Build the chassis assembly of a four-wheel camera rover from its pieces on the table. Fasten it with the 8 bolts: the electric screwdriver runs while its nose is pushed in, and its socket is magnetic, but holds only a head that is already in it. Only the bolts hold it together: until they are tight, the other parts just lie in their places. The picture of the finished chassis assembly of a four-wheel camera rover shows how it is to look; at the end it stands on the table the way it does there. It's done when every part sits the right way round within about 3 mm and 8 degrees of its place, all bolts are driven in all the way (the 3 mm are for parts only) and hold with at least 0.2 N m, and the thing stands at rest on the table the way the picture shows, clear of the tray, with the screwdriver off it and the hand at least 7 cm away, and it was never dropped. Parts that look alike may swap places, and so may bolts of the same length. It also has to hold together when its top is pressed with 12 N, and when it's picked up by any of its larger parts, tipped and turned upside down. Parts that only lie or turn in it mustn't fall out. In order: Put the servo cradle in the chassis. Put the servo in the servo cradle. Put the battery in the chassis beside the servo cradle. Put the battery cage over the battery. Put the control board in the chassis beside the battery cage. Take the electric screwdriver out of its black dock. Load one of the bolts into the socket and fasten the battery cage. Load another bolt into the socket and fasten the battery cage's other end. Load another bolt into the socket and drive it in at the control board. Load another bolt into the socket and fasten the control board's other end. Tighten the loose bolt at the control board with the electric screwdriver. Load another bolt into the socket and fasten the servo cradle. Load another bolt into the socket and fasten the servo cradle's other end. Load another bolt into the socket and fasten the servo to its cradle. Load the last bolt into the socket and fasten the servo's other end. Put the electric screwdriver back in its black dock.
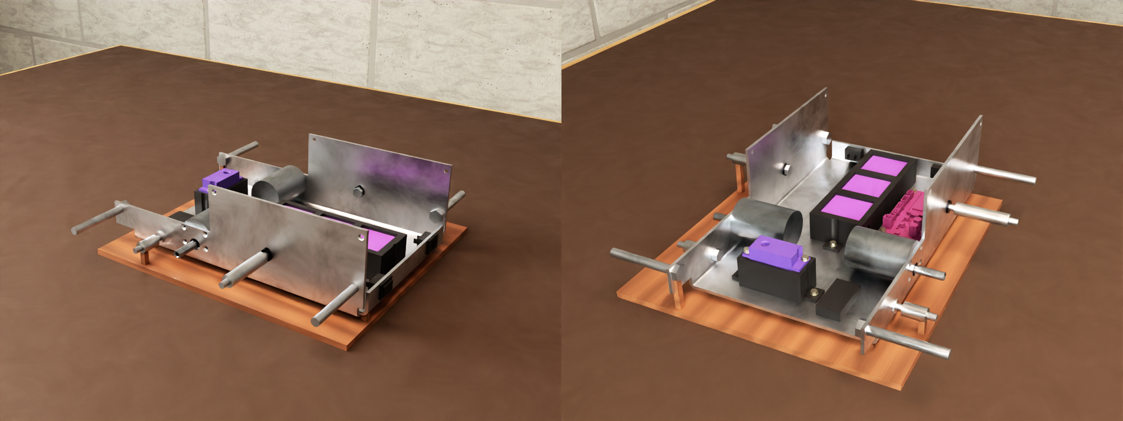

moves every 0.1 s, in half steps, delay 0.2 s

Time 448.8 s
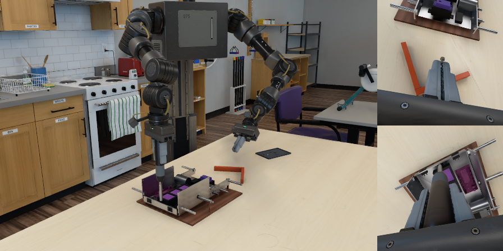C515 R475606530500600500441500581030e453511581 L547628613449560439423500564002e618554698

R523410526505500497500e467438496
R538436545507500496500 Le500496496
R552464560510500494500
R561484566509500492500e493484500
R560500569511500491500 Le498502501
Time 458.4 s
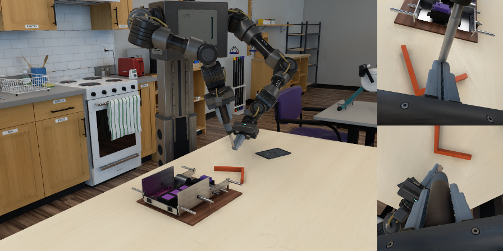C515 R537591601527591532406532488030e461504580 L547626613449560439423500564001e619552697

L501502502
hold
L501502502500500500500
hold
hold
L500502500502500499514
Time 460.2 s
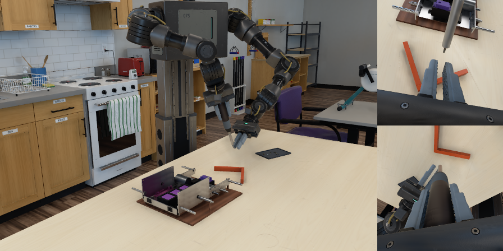C515 R535587600526591532406532488030e459501580 L550625616450562440424502565010e622550699

R437490442491500508500 L566516556509520457500
R436490440491500508500e468470498 L566516560511522456500
R438492439489500509500 L566516560513522455500e526456494
R437496442489500509500e471478499 L565516559514524457500
R436498443489500509500 L568518559517526457500
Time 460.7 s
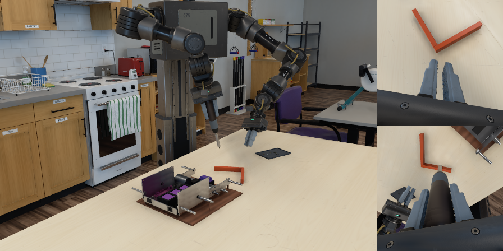C515 R520584586521594526404525486030e449494579 L566628630467580450439522576010e631540701

R440490438491500508500 L571510553518526459500
R436498440492500510500 L569514557520526463500
R440498438489500509500 L568512559521528464500
R437500442489500509500 L569514561522528463500
R437498445489500509500 L569514561525528464500
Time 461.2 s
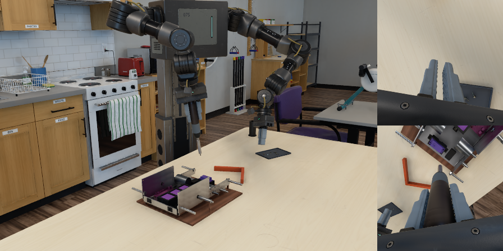C515 R503583570513598517403516484030e442490579 L584632645490594467469528591010e635530698

R436496443491500508500 L564516557525528468500
R437496442491500508500 L561520552525526471500
R437502442489500509500e487490501 L554524547523522477500
R438512444489500509500 L545528541521518480500
R448530452490500506500 L532532530515514486500
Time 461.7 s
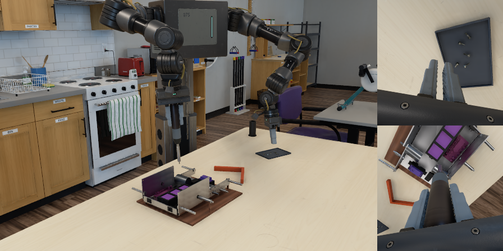C515 R486583554505600508402506483030e437488579 L602636660514598487500513599010e634526693

R459554466493500504500 L520534518509508492500
R477566481 L510528508504504495500
R494566494498500501500 L501522502
R501556502 L500512500
R500544504
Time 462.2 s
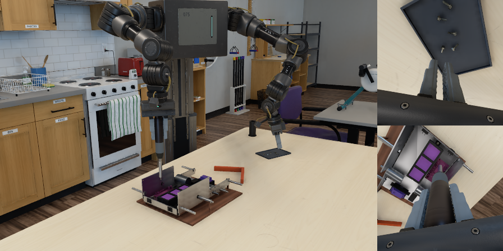C515 R474594543500600501402500482030e436493579 L610644667524597497512500599010e631530690

R501532502 L499500503
R501522502
R500510500
hold
hold
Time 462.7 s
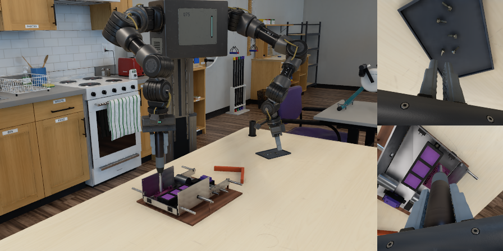C515 R474606543500600500402500482030e439501580 L609646667524597497512500599010e630531690

R501496502
hold
hold
hold
hold
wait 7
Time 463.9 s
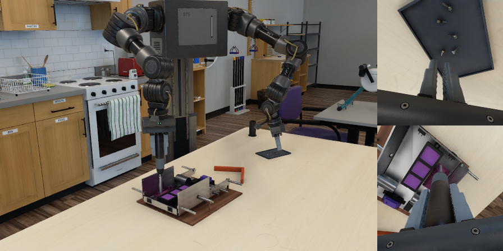C515 R474606543500600500402500482030e440501580 L609646667524597497512500599010e630531690

hold
hold
hold
hold
hold
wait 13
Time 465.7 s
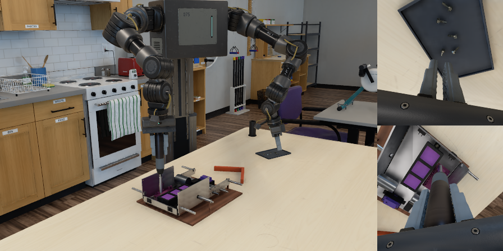C515 R474606543500600500402500482030e439501580 L609646667524597497512500599010e630531690

hold
hold
hold
hold
hold
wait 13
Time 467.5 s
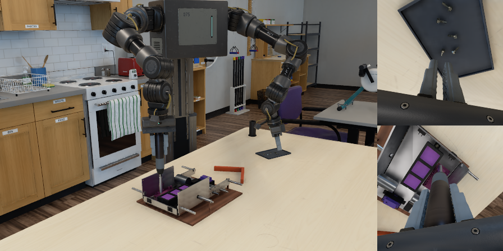C515 R474606543500600500402500482030e439501580 L609646667524597497512500599010e630531690

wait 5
L501502502
R501502502 L500508500
R502508503 L498516501502502499500
R503508501 L500518500
R503506498 L500518500500502500500
R503504501 L501516502
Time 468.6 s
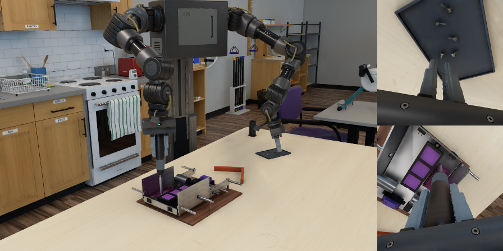C515 R474608543500600500402500482030e440502580 L609648667524597497513500599010e629532690

R501504502 L501514502
R501502502 L501510502
R501502502 L500508500500502500490
hold
R500500500
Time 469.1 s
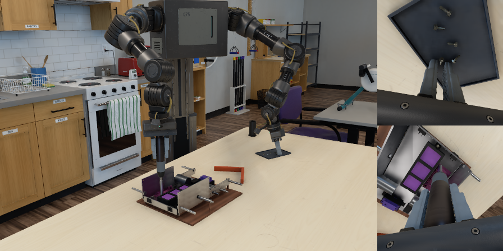C515 R475609543500600500402500482030e441503580 L610652667524597497514500599010e627535690

R501498497
hold
R503498501
R504498502
R502498503
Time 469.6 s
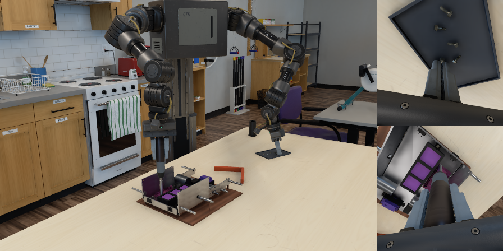C515 R475609542500600500402500482030e441504580 L609652667524597497515500599002e627535690

R499498503
R497498499
hold
hold
R503500501
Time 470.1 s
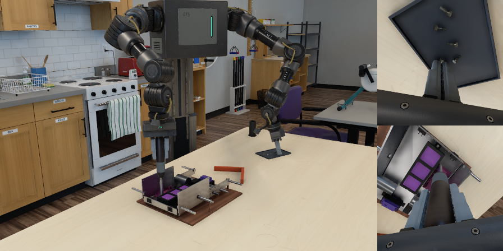C515 R474610543500600500402500482030e441504580 L609652667524597497515500599002e627535690

hold
hold
hold
hold
hold
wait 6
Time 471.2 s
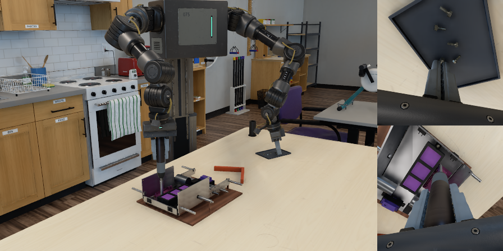C515 R475610543500600500402500482030e441504580 L609652667524597497515500599002e627535690

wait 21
R501498502
R501500502
R501502502
hold
R503500501
hold
hold
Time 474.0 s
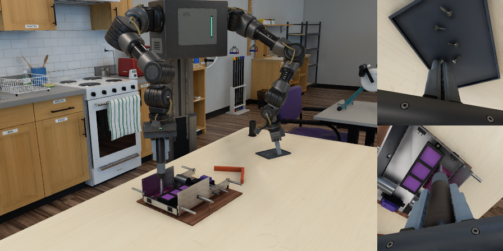C515 R475611543500600500402500482030e441504580 L609652667524597497515500599002e627535690

hold
R499498503
hold
R498498501
R499498498
hold
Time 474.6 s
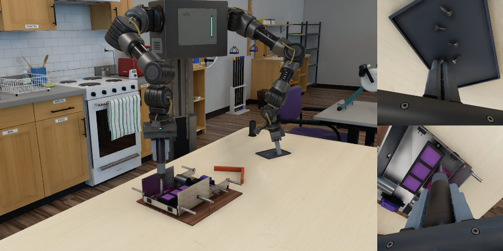C515 R475611543500600500402500482030e441505580 L609652667524597497515500599002e627535690

hold
R501500502
hold
hold
hold
hold
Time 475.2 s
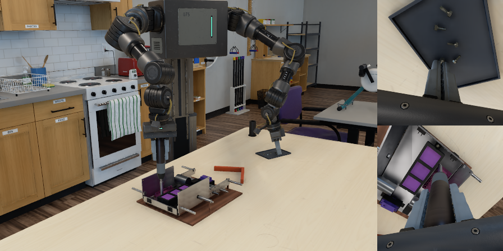C515 R475611543500600500402500482030e441505580 L609652667524597497515500599002e627535690

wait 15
R500496500
hold
hold
R502498499
R504498500
hold
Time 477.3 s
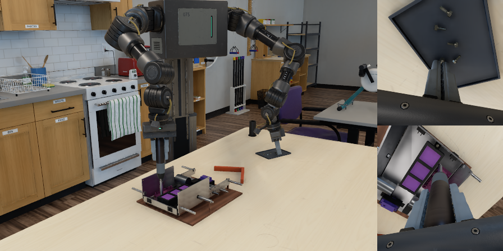C515 R474611543500600501402500482030e441505580 L609652667524597497515500599002e627535690

R501498502
hold
R498498501
hold
R502498499
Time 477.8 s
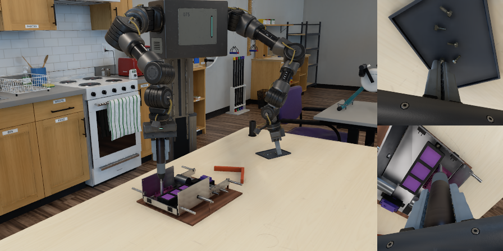C515 R475611543500600500402500482030e441505580 L609652667524597497515500599002e627535690

hold
R503500501
hold
hold
hold
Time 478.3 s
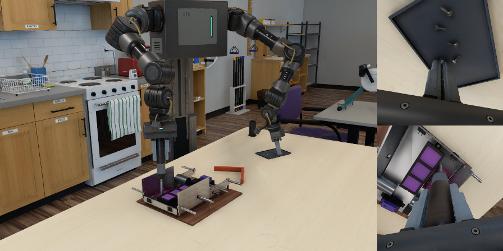C515 R475611543500600500402500482030e442505580 L609652667524597497515500599002e627535690

R500500500
hold
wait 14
R500502500 L501498502
R500504500 L501486502
R500508500 L499466498498498501500
